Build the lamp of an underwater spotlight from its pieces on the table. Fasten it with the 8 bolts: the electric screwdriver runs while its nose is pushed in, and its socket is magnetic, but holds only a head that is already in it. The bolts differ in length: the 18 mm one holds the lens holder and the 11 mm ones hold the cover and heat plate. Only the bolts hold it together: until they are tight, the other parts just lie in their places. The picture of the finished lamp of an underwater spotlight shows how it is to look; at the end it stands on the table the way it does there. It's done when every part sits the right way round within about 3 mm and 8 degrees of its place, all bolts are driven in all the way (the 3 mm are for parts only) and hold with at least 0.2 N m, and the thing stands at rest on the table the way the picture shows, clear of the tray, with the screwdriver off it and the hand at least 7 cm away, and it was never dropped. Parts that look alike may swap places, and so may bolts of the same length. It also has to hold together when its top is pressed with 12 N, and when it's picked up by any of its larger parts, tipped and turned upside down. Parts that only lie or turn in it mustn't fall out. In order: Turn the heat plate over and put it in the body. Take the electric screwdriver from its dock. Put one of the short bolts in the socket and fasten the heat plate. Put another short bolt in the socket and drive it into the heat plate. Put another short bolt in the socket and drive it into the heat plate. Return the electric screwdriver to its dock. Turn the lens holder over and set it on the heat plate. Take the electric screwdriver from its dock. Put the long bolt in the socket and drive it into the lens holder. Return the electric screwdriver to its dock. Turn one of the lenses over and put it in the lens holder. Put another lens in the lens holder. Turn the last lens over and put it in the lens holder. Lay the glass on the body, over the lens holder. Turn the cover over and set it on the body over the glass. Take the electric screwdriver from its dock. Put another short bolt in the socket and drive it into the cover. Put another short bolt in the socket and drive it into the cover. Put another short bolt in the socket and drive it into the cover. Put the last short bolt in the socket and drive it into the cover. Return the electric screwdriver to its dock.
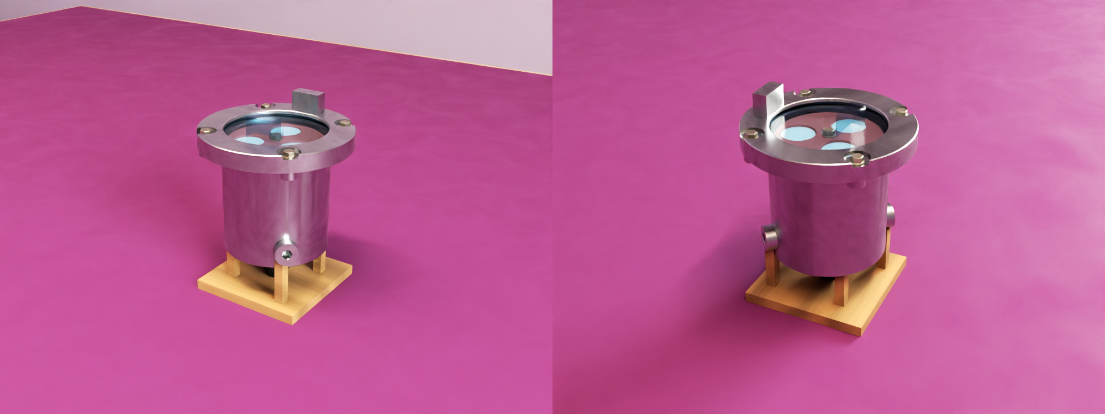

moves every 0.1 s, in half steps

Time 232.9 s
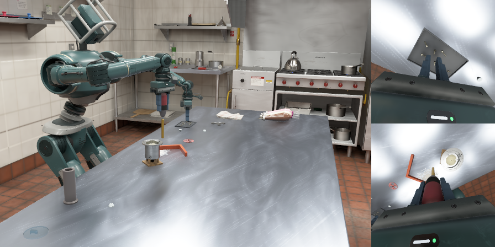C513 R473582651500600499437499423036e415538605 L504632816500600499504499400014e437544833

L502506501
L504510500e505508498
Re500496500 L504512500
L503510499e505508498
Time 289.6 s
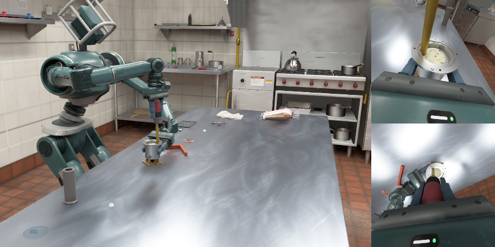C513 R468586633503600498437501422036e402542595 L461623630462531413408500540063e461584746

R500514500
hold
hold
hold
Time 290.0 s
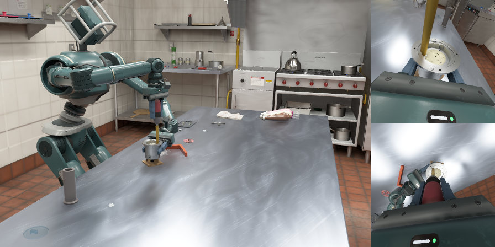C513 R468586633503600498437501422036e402542595 L461623630462531413408500540063e461584746

R500514500
hold
hold
hold
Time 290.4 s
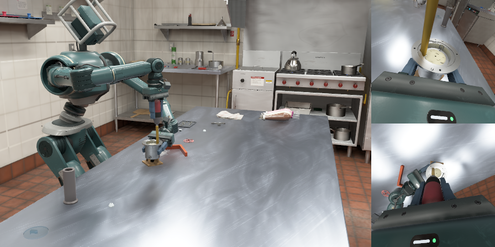C513 R468586633503600498437501422036e402542595 L461623630462531413408500540063e461584746

R500514500
hold
hold
hold
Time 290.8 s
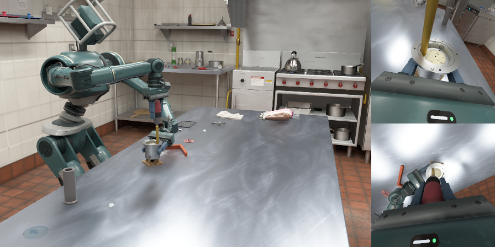C513 R468587633503600498437501422036e402542595 L461623630462531413408500540063e461584746

R500514500
hold
hold
hold
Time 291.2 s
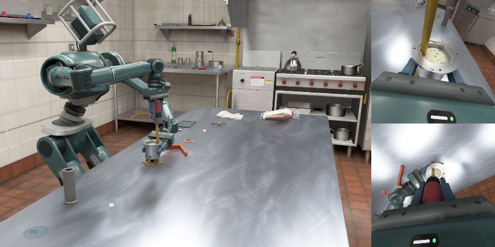C513 R468587633503600498437501422036e402542595 L461623630462531413408500540063e461584746

hold
R500514500
hold
hold
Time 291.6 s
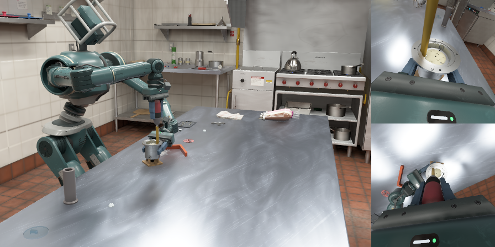C513 R468587633503600498437501422036e402542595 L461623630462531413408500540063e461584746

hold
hold
hold
R500514500500502500500
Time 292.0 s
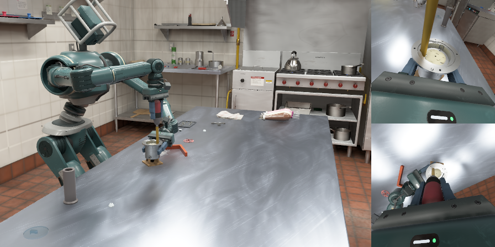C513 R468587633503600498437501422036e402542595 L461623630462531413408500540063e461584746

hold
hold
Re506560502
Le500500500
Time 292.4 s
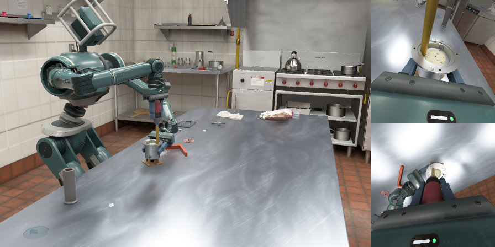C513 R468587633503600497437500423036e403546595 L461623630462531413408500540063e461585746

Re500530500
Le495494496
hold
hold
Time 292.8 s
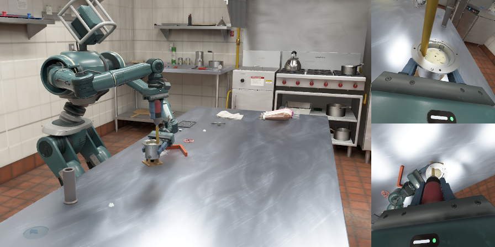C513 R468587633503600498437500423036e403548595 L461623630462531413408500540063e461584746

R498510499
R498502499 L500502500
R500496500500498500500 L500504500
R500494500 L500506500
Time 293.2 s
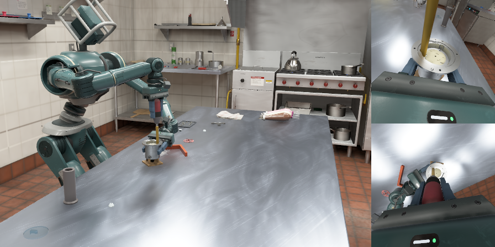C513 R468586633504600498437500422036e403548595 L461623630462531413408500540063e461584746

R500494500
R499490497
R499486497
R500486500
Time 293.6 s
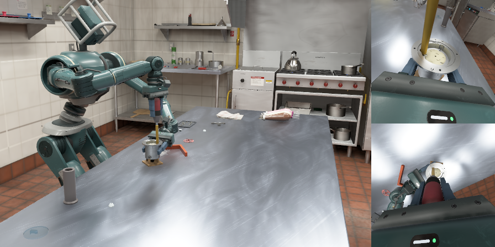C513 R468584632503600498437500422036e403547595 L461623630462531413408500540063e461584746

R502492501
hold
R500498500
hold
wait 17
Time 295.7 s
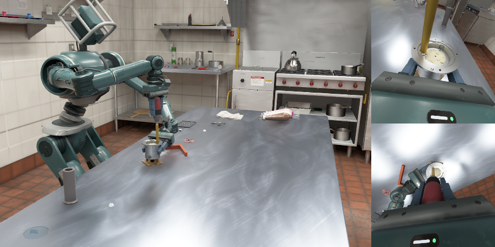C513 R468584633504600498437500422036e404547595 L461623630462531413408500540063e461584746

hold
hold
hold
hold
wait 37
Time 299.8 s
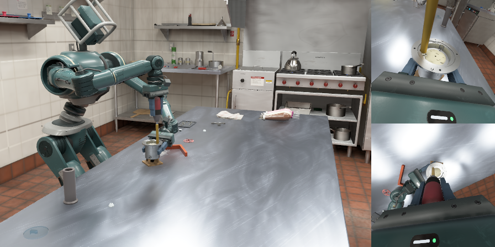C513 R468584633504600498437500422036e404547595 L461623630462530413408500540063e461584746

hold
hold
hold
hold
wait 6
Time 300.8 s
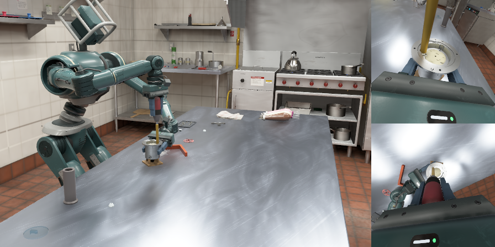C513 R468584633504600498437500422036e404547595 L461623630462530413408500540063e461584746

hold
hold
hold
hold
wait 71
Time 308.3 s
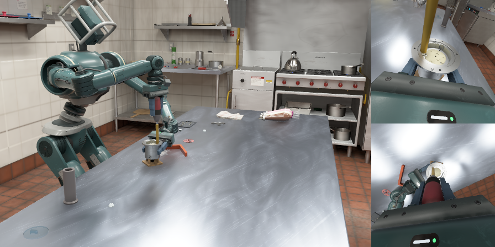C513 R468584633504600498437500422036e404547595 L461623630461530413409500540063e461584746

hold
hold
hold
hold
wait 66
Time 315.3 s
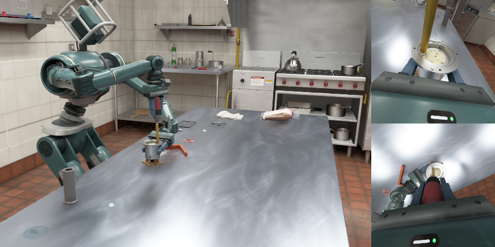C513 R468584633504600498437500422036e404547595 L461623630461530413409500540063e461584746

hold
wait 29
L500506500500500500521
R500488500
R500472500e500476500 L500502500
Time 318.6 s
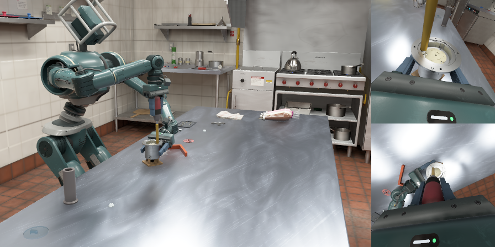C513 R468582633503600498437500422036e404546595 L461624630461530413409500540082e461585746

R500458504e501460503 Le500500500
R503454510e504452506
R506466528501500503500 L504500510
R513480555 L514490525
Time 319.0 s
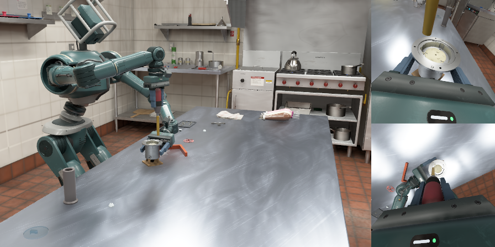C513 R469575637503600498437500422036e405538597 L462624631461530413409500540084e460584746

R516498573500500504500 L523484550
R516504578500502504500e544490541 L536474571500500500497
R513514564 L538474588507498505507
R510528539502500501500 L532480599517494511490
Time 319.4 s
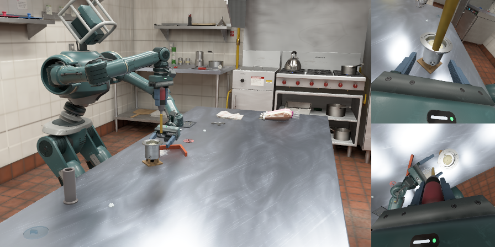C513 R472576650500600498437499423036e414537605 L468619644462531413408498540081e465581760

R506534517 L525490605527490517495
R503532503 L520500607533486524492
R502518501 L516504610537484526500
R500506500 L514504611537482526495
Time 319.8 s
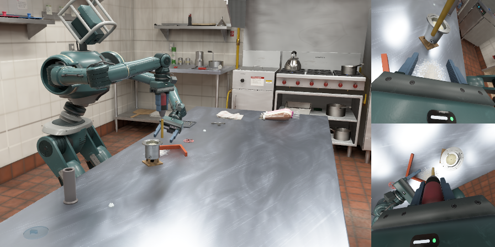C513 R473582652500600499437499422036e415540605 L472619666464545418407476528071e469569779

L514504611538480524500e503426572
L514506611538478524495
L514504609536476523500
L514502611537476521495
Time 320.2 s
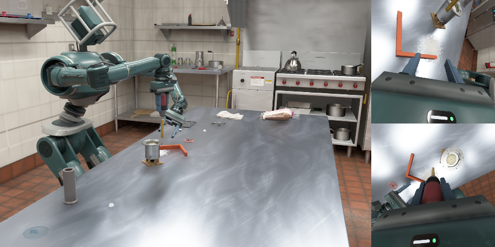C513 R473583652500600499437500422036e415541605 L476620692468561428411455500057e468555794

L515502614537474521500e480434555
L516502612536472519495
L516502610535472516500e470456555
L517504613536470517495e462482562
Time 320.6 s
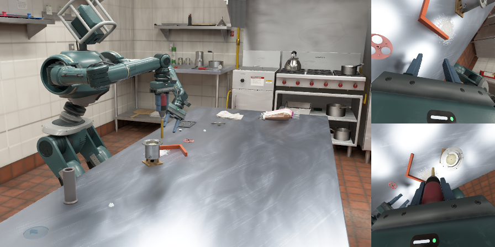C513 R473583652500600499437499422036e415540605 L479620716473574439420447471047e463543806

L521502614535468516500e454500566
Re500494500 L523500615533466513495
L521504614533466513500e454502555
L524498613532466511495
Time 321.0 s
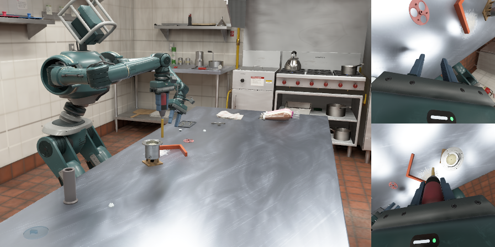C513 R473582652500600499437500422036e415540605 L483620736478583450434449444041e454541819

L520506616532464511500e452518550
L521496610531462508495
L518500611532460506500
L517500613531460504495
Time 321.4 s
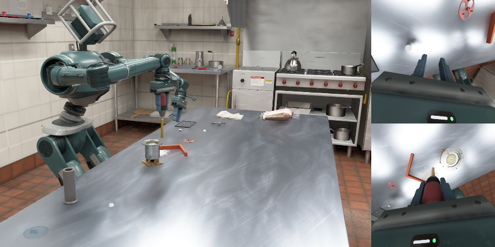C513 R473583652500600499437499422036e415540605 L487620763485593466460463416027e443543828

L519500613529462503500
R500498500 L519500613529460503495
L520498611528460500500
L521498614527458498495
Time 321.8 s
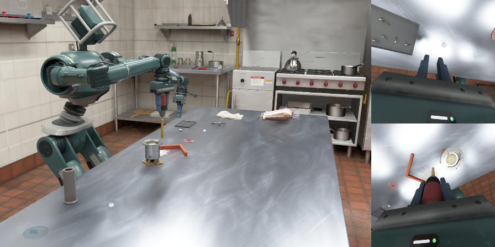C513 R473583652500600499437499422036e415541605 L491620783490597480483478404021e434545834

L522498617526458495500
L524496613526458495500
L518504595521464496500
L512516572517472494500
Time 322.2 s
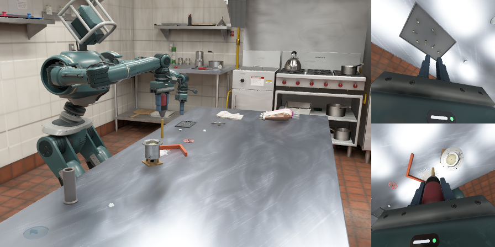C513 R473583652500600499437499422036e415541605 L495621808498600496515496401016e428547837

L505534547512482496500
L502550522505492498503
L501552509
L499540502500500500495
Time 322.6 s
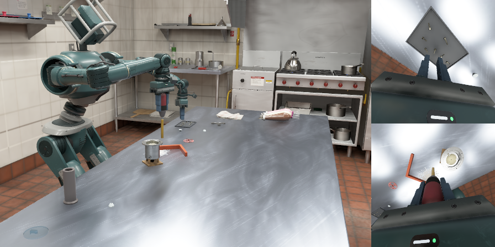C513 R473583652500600499437499422036e415541605 L496630813499600500521500402019e429547837

L498524499
hold
hold
hold
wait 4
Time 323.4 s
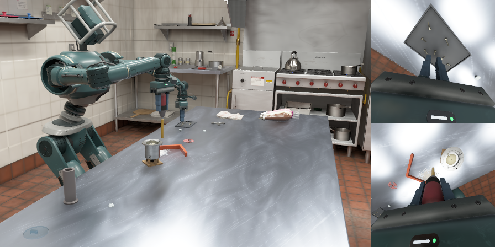C513 R473583652500600499437499422036e415541605 L496632813499600500521500402014e430547836

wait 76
L500500500500500500497
L502502501
L504506500500500500496
L504510500
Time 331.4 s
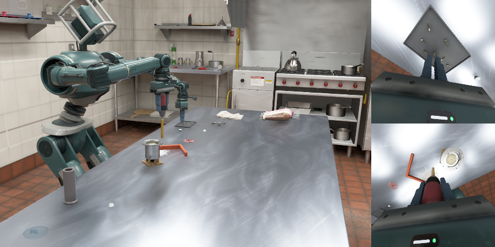C513 R473583652500600499437499422036e415541605 L496633813499600500521500402008e430547836

L505512498
L503512499
L500510500
L500510500
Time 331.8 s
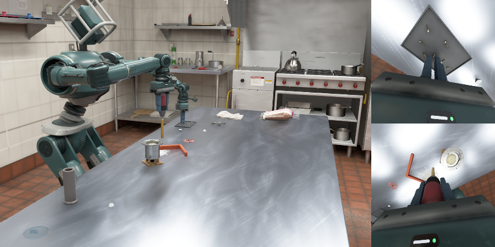C513 R473583652500600499437499422036e415541605 L497635813499600500521500402008e432547835

L500508500
L500506500
L500504500
L500504500
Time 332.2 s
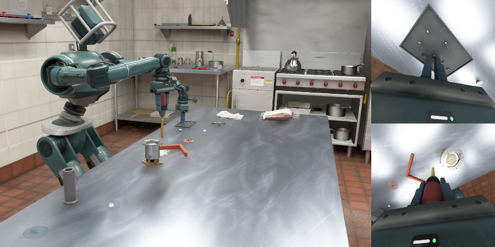C513 R473583652500600499437499422036e415541605 L497637813499600500521500402008e432548835

L500504500
L500504500
L500506500
L500500500
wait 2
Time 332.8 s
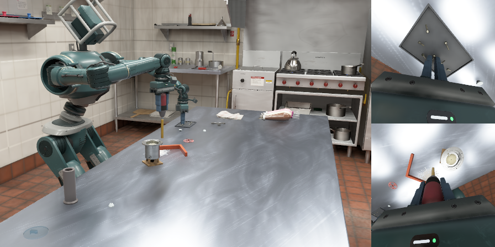C513 R473583652500600499437499422036e415541605 L497637813499600500521500402008e433548835

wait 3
L500500500500500500497
hold
hold
L500500500500500500497
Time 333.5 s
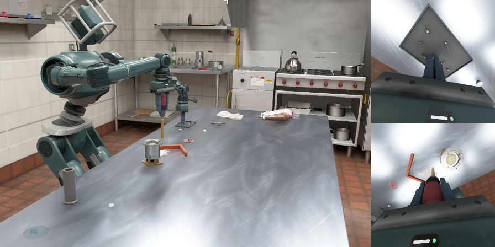C513 R473583652500600499437499422036e415541605 L497637813499600500521500402002e433548835

hold
hold
L500500500500500500505
hold
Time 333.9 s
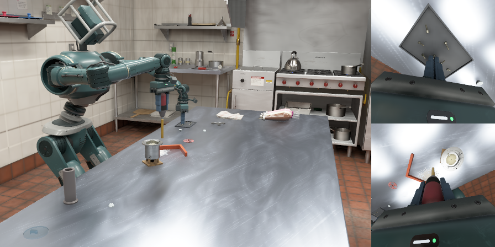C513 R473583652500600499437499422036e415541605 L497637813499600500521500402002e433548835

hold
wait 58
L500496500
L497480501
L499460497500502500500
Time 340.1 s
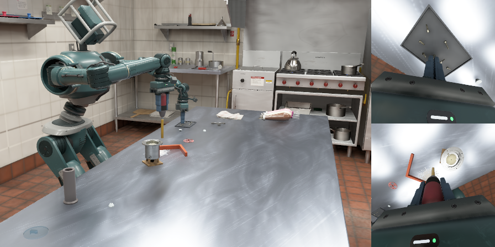C513 R473583652500600499437499422036e415541605 L497634813499600500521500402002e432548835

L497444486497506501500
L497440464492512503500
L493460432483528506500
L489484403473542509500
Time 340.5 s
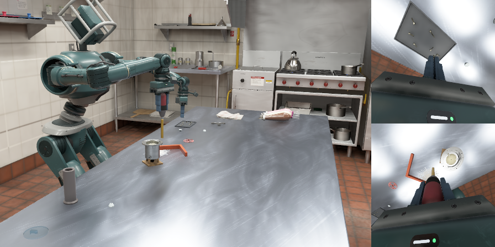C513 R473583652500600499437499422036e415541605 L496624803496600492506492401002e430547836

L485496386468548509500
L484496384465548506500
L485496386465546501500
L485498386464546499500e538496476
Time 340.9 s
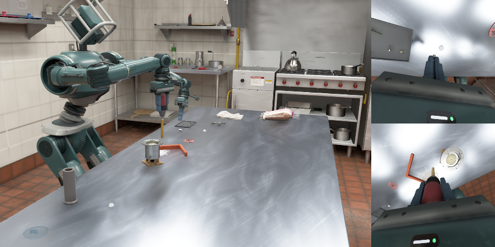C513 R473583652500600499437499422036e415541605 L492624778486595471473468409002e437546832

L485498386462544498500
L485498386461544495500
L486498389460542493500
L486496389459540490500e539510468
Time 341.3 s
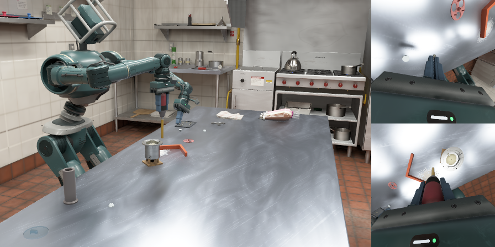C513 R473583652500600499437499422036e415540605 L490623757479586454449450430002e446547826

L484494388460540488500
L484494388458538486500
L483494387457536483500
L483494387456534480500
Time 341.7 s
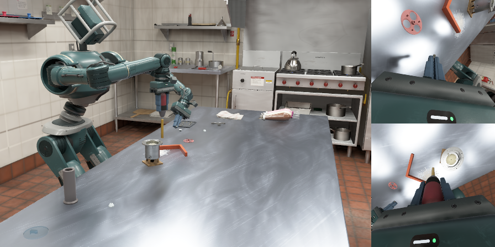C513 R473583652500600499437499422036e415540605 L486622734471572437428440464002e454552818

L483492387456532480500
L486492389454530480500e531540450
L489492388453526477500
L487492387454524475500
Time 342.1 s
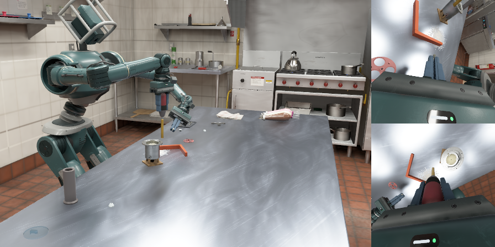C513 R473583652500600499437499422036e415540605 L482620707465551422414449505002e460561808

L487492387455522473500
L487492387453520473500
L487492392451516472500
L487492393451514472500
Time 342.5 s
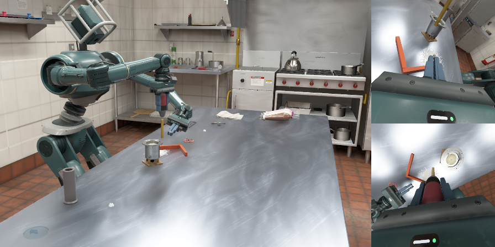C513 R473583652500600499437499422036e415540605 L480618686462533414409469529002e463575794

L487492398454512471500
L487494402457510472500e493556420
L484500416470504479500
L481504430483502489500
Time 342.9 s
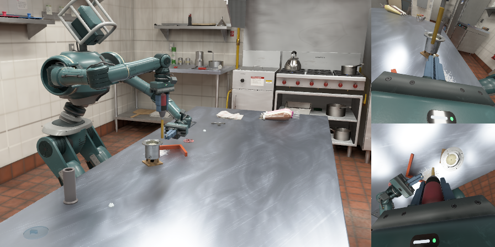C513 R473583652500600499437499422036e415541605 L476617664460513409408498540002e462587777

L478510437493500495500
L475512443
L479510455
L486506471
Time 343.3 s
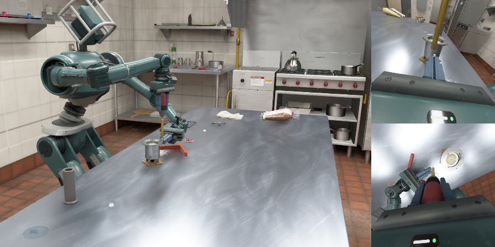C513 R473583652500600499437499422036e415541605 L472619654460512409408500540002e460590768

L493502486
hold
hold
hold
L500500500
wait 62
R499500504
R496502505
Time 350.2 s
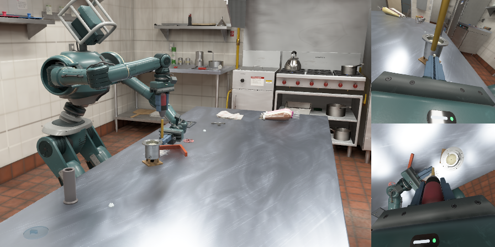C513 R473583652500600499437499422036e415541605 L471619653460512409408500540002e460591766

R495506507
R496508505
R496508505
R499504502
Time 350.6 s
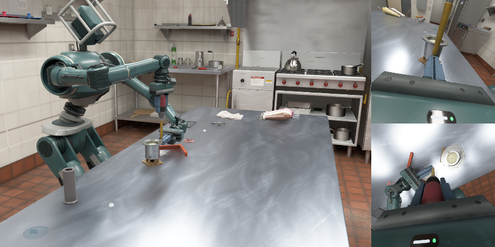C513 R472585653500600499437499422036e415542605 L471619653460512409408500540002e460591766

R500502500
R501500503
hold
R500500500
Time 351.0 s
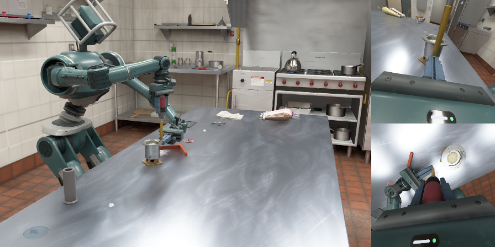C513 R472585654500600499437499422036e415542606 L471620653460512409408500540002e460591766

hold
R500498500
R499496502
R499498502
